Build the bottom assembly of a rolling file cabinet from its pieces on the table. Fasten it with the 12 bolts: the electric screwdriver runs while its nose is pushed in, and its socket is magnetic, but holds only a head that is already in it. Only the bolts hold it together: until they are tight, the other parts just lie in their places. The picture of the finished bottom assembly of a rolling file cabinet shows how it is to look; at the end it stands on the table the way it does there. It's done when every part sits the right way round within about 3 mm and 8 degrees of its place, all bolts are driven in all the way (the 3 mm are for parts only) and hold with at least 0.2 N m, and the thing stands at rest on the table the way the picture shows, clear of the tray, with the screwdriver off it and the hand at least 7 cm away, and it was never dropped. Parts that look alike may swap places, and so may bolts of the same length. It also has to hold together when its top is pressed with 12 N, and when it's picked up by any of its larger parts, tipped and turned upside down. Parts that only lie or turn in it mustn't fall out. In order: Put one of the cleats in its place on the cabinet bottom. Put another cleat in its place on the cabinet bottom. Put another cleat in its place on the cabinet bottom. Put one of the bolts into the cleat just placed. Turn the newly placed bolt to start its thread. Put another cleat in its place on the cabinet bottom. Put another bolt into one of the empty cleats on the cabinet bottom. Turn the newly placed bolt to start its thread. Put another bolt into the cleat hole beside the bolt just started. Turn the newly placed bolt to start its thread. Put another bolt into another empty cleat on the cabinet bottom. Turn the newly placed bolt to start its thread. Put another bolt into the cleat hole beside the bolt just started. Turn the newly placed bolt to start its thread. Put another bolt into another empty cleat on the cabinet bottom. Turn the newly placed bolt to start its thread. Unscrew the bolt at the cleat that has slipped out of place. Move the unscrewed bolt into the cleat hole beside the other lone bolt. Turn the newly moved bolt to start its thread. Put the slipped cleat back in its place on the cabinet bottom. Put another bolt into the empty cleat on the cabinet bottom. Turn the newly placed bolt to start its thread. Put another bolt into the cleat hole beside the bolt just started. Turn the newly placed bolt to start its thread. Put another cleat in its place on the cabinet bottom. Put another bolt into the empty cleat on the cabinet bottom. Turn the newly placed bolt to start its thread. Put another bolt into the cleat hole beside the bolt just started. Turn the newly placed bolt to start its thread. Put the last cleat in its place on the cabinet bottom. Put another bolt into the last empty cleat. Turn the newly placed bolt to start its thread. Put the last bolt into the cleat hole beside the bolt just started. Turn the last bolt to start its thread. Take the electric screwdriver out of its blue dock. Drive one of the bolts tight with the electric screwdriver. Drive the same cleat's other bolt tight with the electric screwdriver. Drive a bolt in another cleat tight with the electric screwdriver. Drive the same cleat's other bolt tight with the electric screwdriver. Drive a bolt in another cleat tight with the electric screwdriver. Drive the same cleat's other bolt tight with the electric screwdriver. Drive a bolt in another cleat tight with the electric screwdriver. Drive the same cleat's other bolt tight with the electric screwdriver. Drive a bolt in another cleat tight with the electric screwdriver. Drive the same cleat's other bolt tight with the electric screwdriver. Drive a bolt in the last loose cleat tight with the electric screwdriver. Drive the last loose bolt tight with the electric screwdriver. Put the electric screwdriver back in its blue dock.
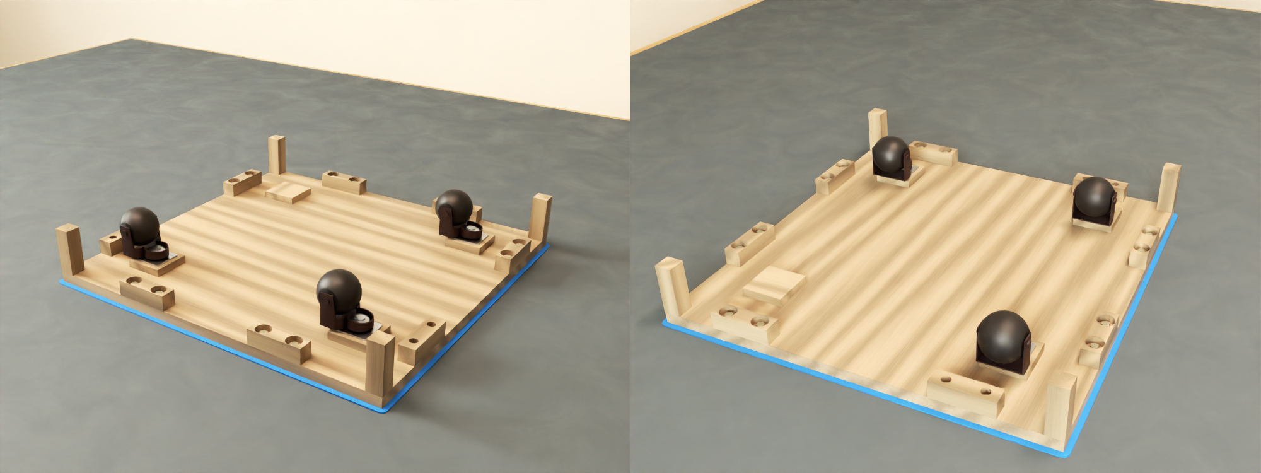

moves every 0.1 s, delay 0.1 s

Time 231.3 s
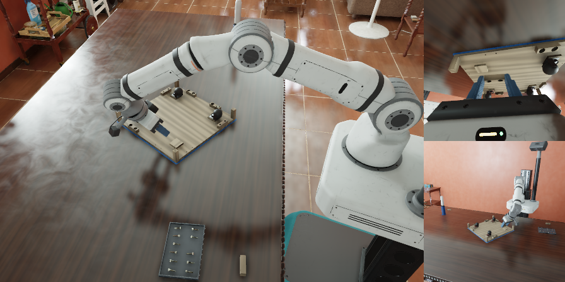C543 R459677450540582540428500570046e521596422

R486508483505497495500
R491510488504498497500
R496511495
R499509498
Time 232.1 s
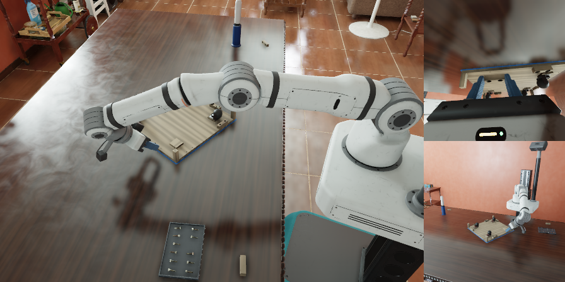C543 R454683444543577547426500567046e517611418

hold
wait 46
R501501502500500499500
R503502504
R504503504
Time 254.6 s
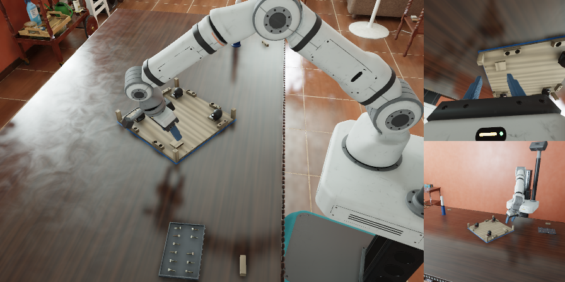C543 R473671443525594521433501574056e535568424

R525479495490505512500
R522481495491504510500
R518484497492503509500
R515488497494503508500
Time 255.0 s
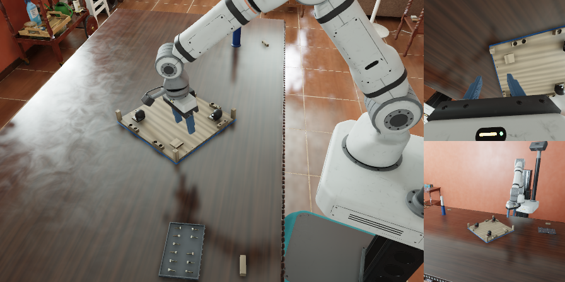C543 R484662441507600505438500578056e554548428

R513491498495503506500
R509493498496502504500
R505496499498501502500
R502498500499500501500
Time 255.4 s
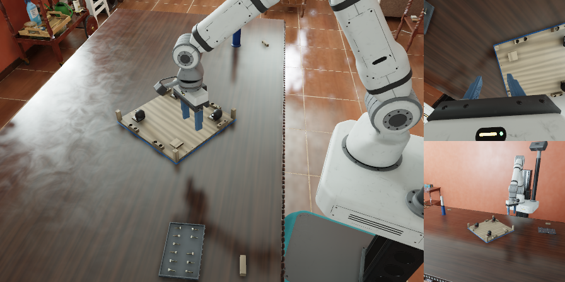C543 R488659440500600500440500580056e561544428

hold
R500500500
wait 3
B500500501
R500500497 B503500508
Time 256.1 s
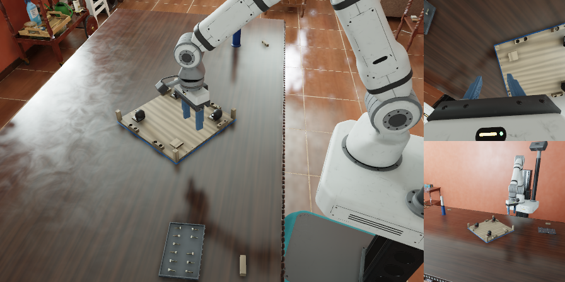C543 R488659440500600499440501580056e561543429

R499500490500498500500 B507500521
R496500480500496500500 B512500539
R496500469500494500500 B516501557
R497500463500492500500 B520502573
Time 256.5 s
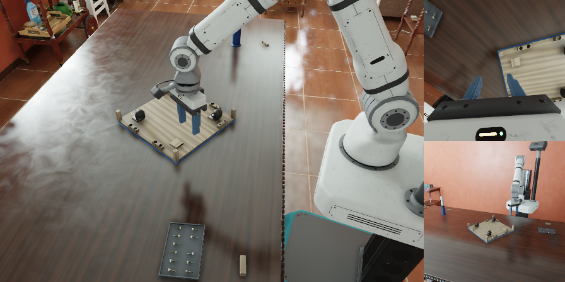C543 R483658429500600499434500575056e556544423

R499500462500492500500 B524504586
R502499465500493500500 B527506593
R502500474500495500500 B528507594
R502501485 B527508592
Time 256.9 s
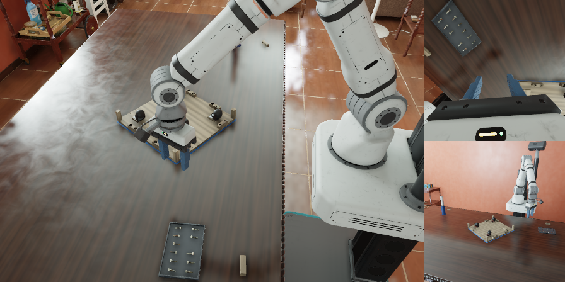C543 R477659388500600500414500551056e549544405

R502499496 B527511582
R496500506500502500500 B524513568
R491502515500505500500 B517512553
R491497526499507500500 B510514534
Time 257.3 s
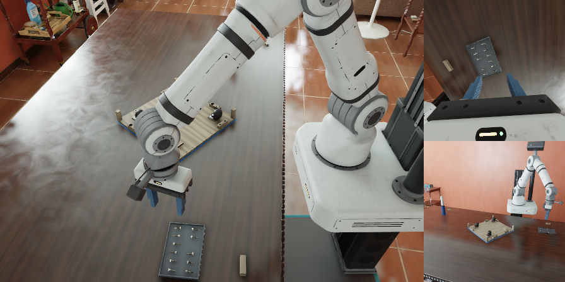C543 R477659359501600500405501530056e542544394

R484499531500508500500 B505518508
R481502533500508500500
R489499528500507500500
R495498515500504500500
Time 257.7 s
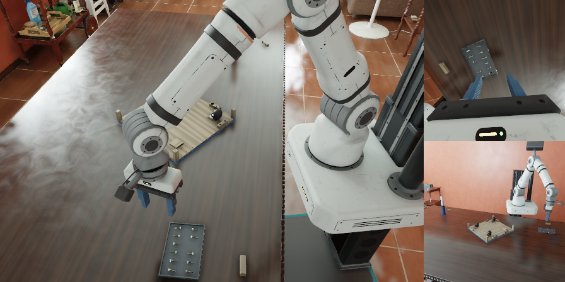C543 R470659368500600499408501538056e538544398

R498500504
hold
hold
hold
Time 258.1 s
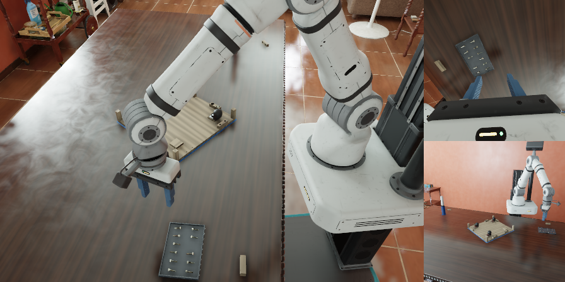C543 R470659370501600500408501540056e539544399

hold
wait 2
B500500500
hold
hold
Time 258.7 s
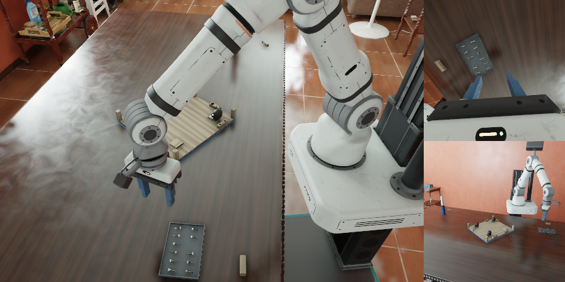C543 R471659370501600500408501540056e540544399

hold
R499501501
hold
hold
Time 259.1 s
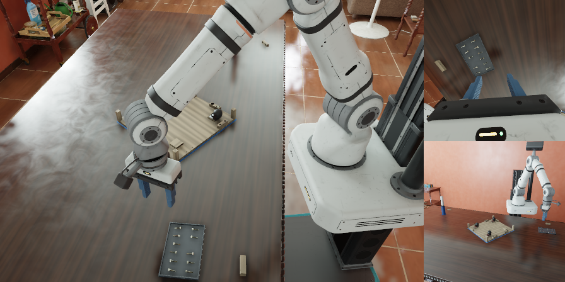C543 R471659370501600500408501540056e539544399

hold
hold
hold
hold
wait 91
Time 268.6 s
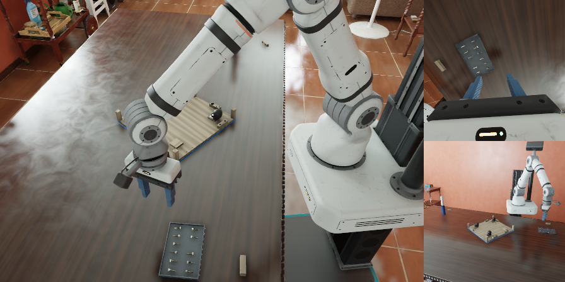C543 R471659370501600500408501540056e539544399

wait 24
R500501501501502499500
R501502501503504499500
R502504501505506498500
R503505500506507497493
R503507500507510496500
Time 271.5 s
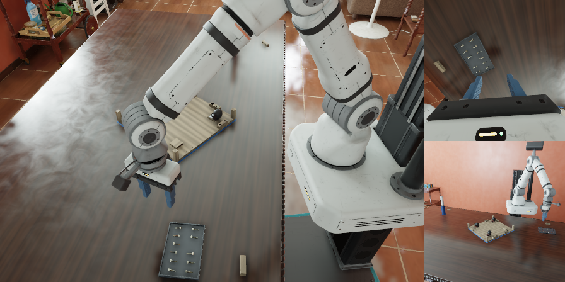C543 R471659371502600504411500545056e538545398

R504508501508511495500
R505509501509513494493
R504509500509514493500
R505509500509514492493
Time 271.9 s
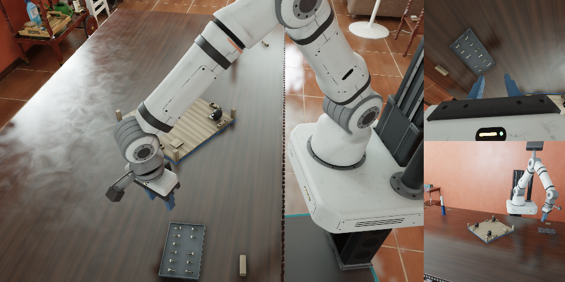C543 R473663371511598514419501559042e534549394

R506509500509514492500
R506509500509514491493
R505509500508514491500
R505509499507515491493
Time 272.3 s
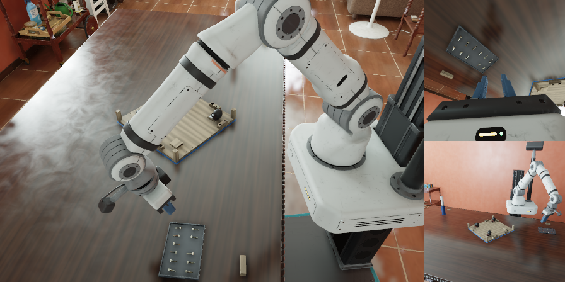C543 R475667371527594523434501575027e527557390

R506509498507515490500
R506509498507514489493
R505509498506514489500
R505508498505514489500
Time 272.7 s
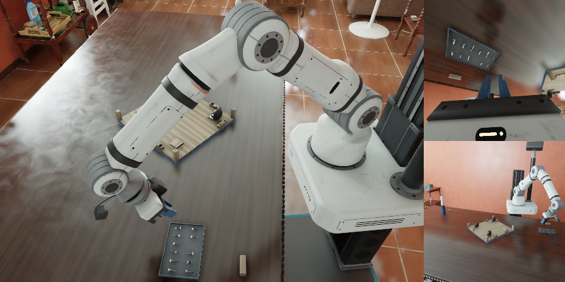C543 R478670370545586525451501587013e519566387

R506508498504514489500
R506509498504514489500
R506509497503514489500
R505509497502515488500
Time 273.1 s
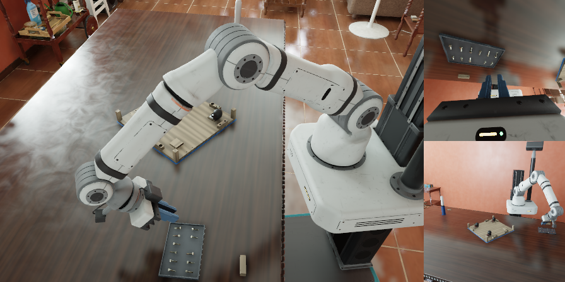C543 R480674369563575519471501596013e512576387

R505510497502515488500
R505510496502513488500
R505509496501512489500
R503509497500511491500
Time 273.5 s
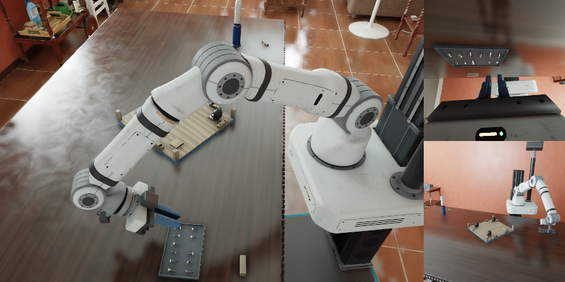C543 R482678367579561505494500600013e504588390

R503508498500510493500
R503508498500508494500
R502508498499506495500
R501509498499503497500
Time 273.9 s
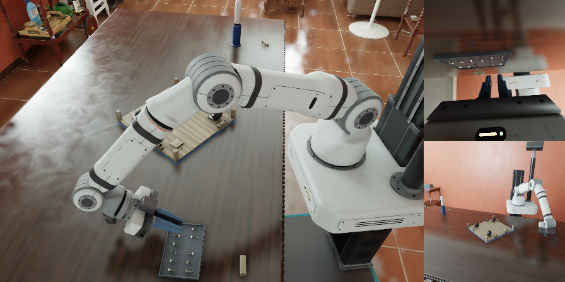C543 R483682366585553495506500600013e502592391

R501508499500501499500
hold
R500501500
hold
